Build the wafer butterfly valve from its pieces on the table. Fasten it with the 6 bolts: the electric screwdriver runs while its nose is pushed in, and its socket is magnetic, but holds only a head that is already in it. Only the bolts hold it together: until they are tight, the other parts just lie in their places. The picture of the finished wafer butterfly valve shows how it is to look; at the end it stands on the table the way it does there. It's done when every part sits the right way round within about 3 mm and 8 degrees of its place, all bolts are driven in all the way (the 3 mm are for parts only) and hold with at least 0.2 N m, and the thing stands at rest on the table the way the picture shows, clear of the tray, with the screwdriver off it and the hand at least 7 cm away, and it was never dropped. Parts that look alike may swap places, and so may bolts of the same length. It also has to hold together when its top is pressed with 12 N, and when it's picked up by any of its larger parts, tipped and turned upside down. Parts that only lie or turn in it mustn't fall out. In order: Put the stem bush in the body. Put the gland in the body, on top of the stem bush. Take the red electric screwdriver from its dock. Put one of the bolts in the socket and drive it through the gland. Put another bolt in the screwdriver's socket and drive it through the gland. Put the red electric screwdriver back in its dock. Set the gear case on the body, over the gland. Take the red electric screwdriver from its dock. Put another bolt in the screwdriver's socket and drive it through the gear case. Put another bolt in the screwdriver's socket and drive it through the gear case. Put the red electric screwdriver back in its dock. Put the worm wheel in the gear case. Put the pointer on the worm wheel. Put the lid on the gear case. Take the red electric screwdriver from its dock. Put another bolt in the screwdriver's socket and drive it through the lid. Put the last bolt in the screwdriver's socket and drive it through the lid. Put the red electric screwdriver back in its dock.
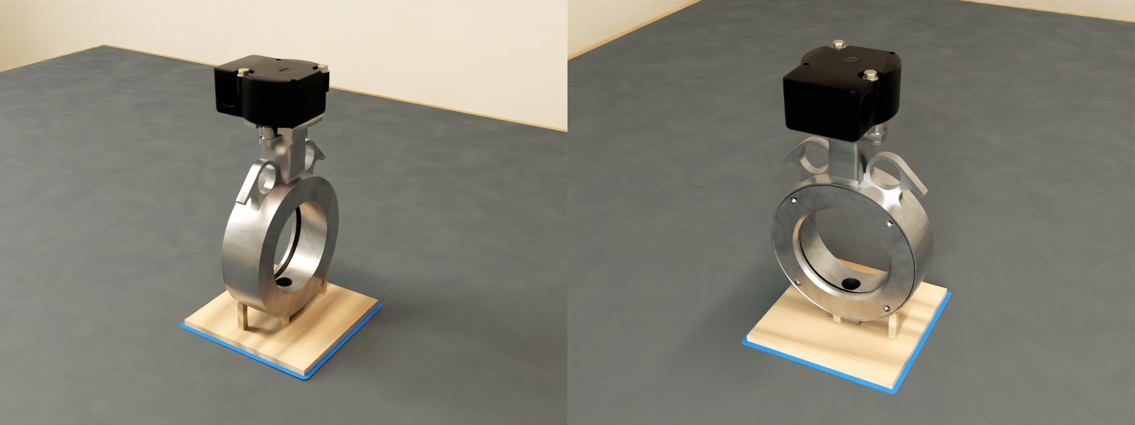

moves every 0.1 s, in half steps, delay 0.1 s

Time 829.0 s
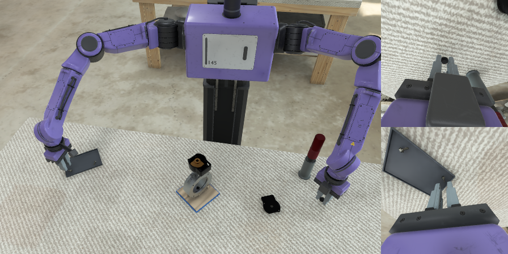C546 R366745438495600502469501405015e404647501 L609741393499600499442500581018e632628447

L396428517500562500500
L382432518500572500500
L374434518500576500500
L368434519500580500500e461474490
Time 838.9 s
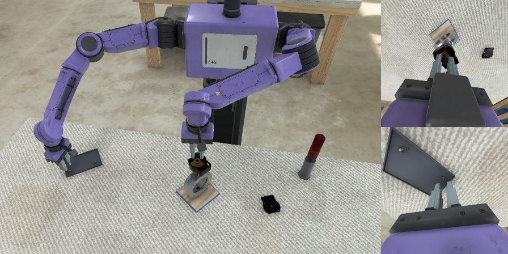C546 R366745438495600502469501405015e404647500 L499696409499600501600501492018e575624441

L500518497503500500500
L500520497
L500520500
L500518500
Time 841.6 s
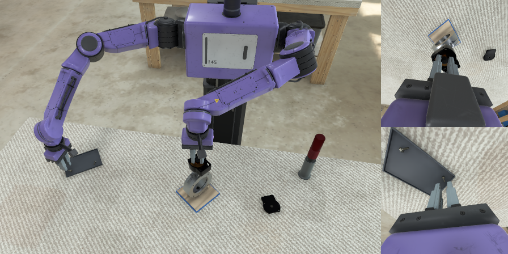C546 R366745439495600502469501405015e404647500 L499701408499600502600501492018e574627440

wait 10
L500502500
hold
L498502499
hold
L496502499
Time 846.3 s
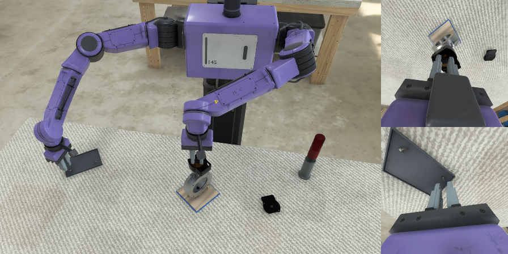C546 R366745439495600502469501405015e404647500 L499702408499600502600501492018e574627440

hold
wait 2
L501498498
L501494498
L500488500
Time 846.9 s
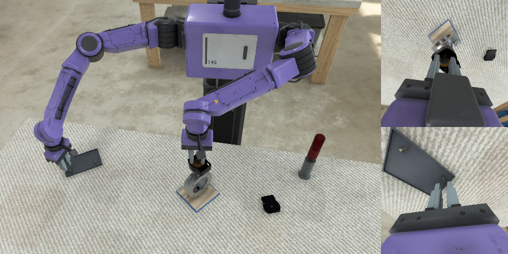C546 R366745439495600502469501405015e404647500 L499702408499600502600501492026e574627440

L502478501
L500466503
L502456501
L502450501
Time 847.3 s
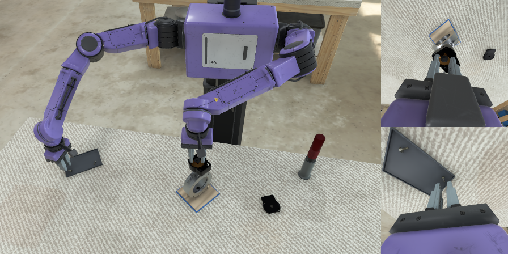C546 R366745438495600502469501405015e404647500 L499699408499600502600501492026e574626440

L500452500
L500458500
L500468500
hold
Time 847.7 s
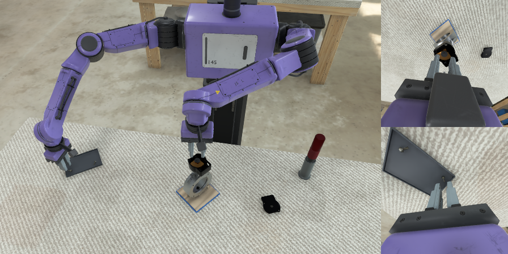C546 R366745439495600502469501405015e404647500 L499692408499600502600501492026e575622442

hold
hold
hold
hold
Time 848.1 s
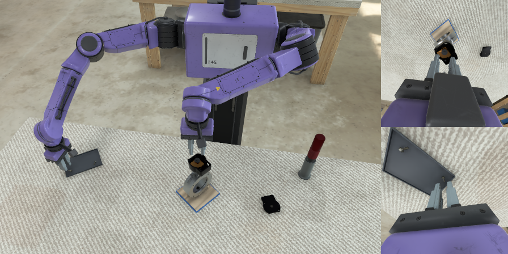C546 R366745438495600502469501405015e404647500 L499690408499600502600501492026e575621442

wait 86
L507500498500496500500
L518504497500490500500
L542510491500476500500
L570518486500458500500
L598524478498442499500e577480493
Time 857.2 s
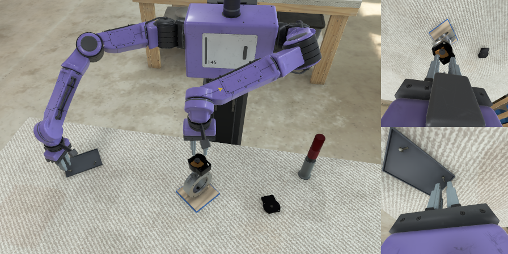C546 R366745439495600502469501405015e404647500 L503691407499600502600501501026e578620441

L623530473500426497500
L634538470501418498500
L637544469501412498500
L631556470501410498540
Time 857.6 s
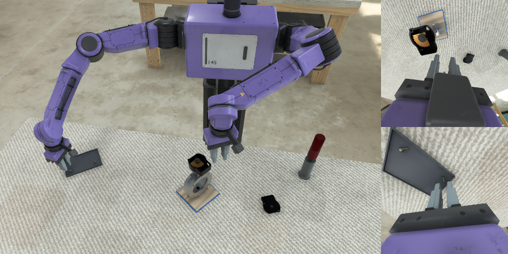C546 R366745438495600502469501405015e404647500 L519695404499600502594500533026e588617441

L620570474501410498540
L610586476501410498540e554506499
L600600478500410497519
L596612480500412497500
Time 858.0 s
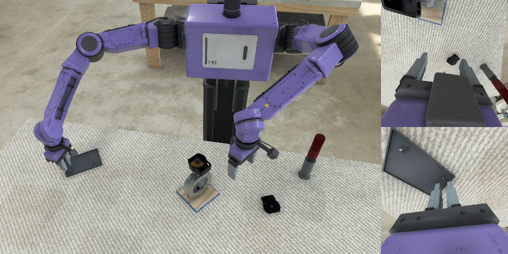C546 R366745439495600502469501405015e404647501 L537706400498600502569500572085e599615442

L593616477498412499500
L589614479498416499500
L583606479498422499500e515538486
L575596483498428499500
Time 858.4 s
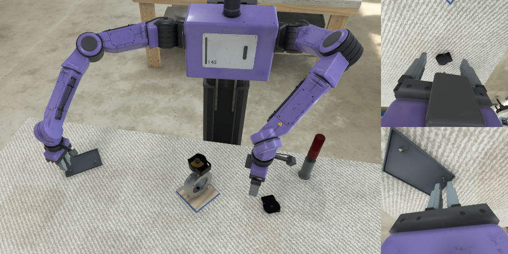C546 R366745438495600502469501405015e404647500 L550723397499600501531499595085e603619440

L568586485500436500500
L560576488500442500500
L554566489500450500500
L546552492498458499500
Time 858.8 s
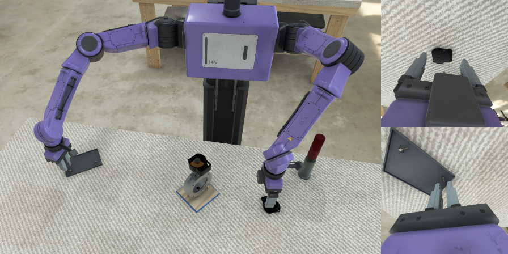C546 R366745438495600502469501405015e404647500 L560736395499600501498499600085e605624438

L535540493498468499500
L524526497498480499500
hold
L506508500500496500500
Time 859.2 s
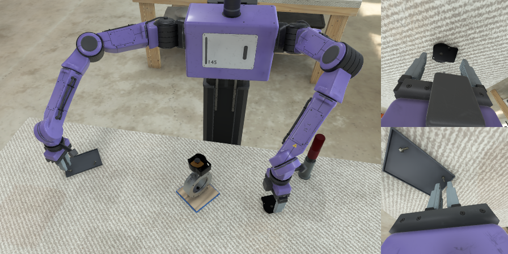C546 R366745438495600502469501405015e404647500 L566742394499600500481499598085e605627438

hold
L500500500
hold
hold
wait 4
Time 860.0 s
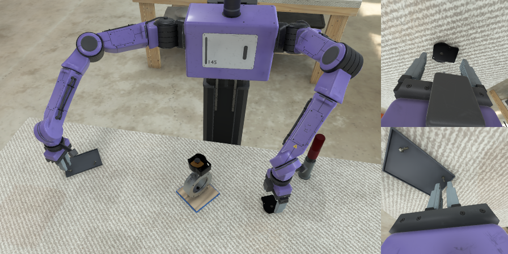C546 R366745438495600502469501405015e404647500 L566742394499600500480499598085e605628437

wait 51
L500502500
L500506500
L500514500
L499522502
L499530502
L499536502
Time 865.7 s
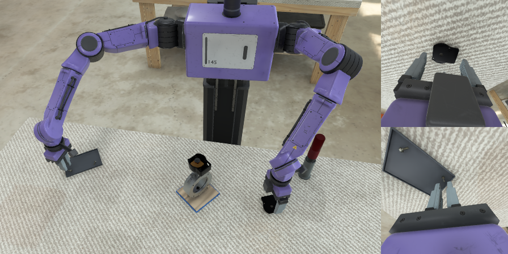C546 R366745439495600502469501405015e404647500 L566744394499600500480499598085e605629437

L499536502
L500530503
L500522503
L502516501
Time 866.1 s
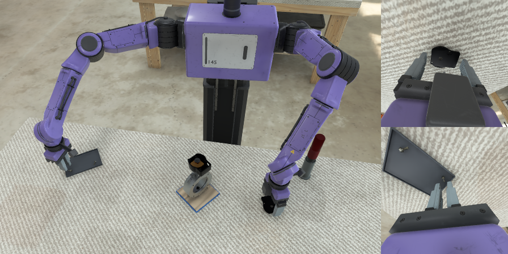C546 R366745438495600502469501405015e404647500 L566749394499600501480499598085e603633436

hold
hold
hold
L500500500500500500460
